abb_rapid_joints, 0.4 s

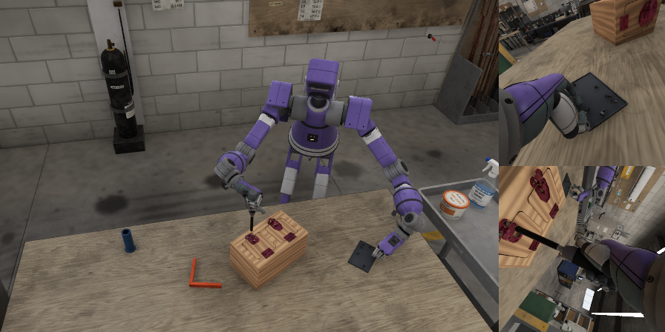R joints 85 20 -10 64 78 -71 -130, 737 -151 327, 91 27 -32, -31 95 -7, 0, tips 65 96 78, 21 30 73, 6 27 62, -11 24 58. L joints 52 47 -13 63 85 -70 -44, 521 375 16, -14 -24 -96, -86 51 -1, 6, tips 18 -32 106, 18 -62 108, 6 -44 74, -10 -40 66. Torso joints 417. Base. Camera 1686 42 1386, -75 -17 -64, -25 97 3
T_ROB_R: MoveAbsJ [85.2,19.5,-10.3,64.4,77.9,-71.4,-129.9], vmax, fine, tool0;
T_ROB_R: g_MoveTo 0.0;
T_ROB_R: Set_thumb [65.1,95.9,78.0];
T_ROB_R: Set_index [21.0,29.7,72.9];
T_ROB_R: Set_middle [5.5,26.9,61.6];
T_ROB_R: Set_ring [-11.1,23.9,58.2];
T_ROB_L: MoveAbsJ [52.2,46.6,-13.3,63.3,85.0,-69.6,-44.0], vmax, fine, tool0;
T_ROB_L: g_MoveTo 6.1;
T_ROB_L: Set_thumb [17.7,-31.9,105.9];
T_ROB_L: Set_index [18.0,-62.4,107.8];
T_ROB_L: Set_middle [6.1,-43.7,74.0];
T_ROB_L: Set_ring [-9.7,-40.4,66.3];
Set_torso [417.3];
Set_base [0.0,0.0,0.0];

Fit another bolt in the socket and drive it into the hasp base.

T_ROB_R: MoveAbsJ [85.4,19.6,-10.4,64.4,77.9,-71.6,-129.5], vmax, fine, tool0;
T_ROB_R: Set_thumb [64.6,95.2,80.2];
T_ROB_R: Set_index [20.9,29.0,68.0];
T_ROB_R: Set_middle [5.6,29.4,59.3];
T_ROB_R: Set_ring [-10.7,26.1,53.8];
T_ROB_L: MoveAbsJ [51.3,45.4,-13.5,62.5,84.6,-68.2,-44.9], vmax, fine, tool0;
T_ROB_L: g_MoveTo 6.2;
T_ROB_L: Set_thumb [17.7,-31.8,105.9];
T_ROB_L: Set_index [18.2,-61.8,107.5];
T_ROB_L: Set_middle [6.0,-43.8,74.0];
T_ROB_L: Set_ring [-9.8,-40.4,66.4];
Set_base [0.1,0.0,0.0];
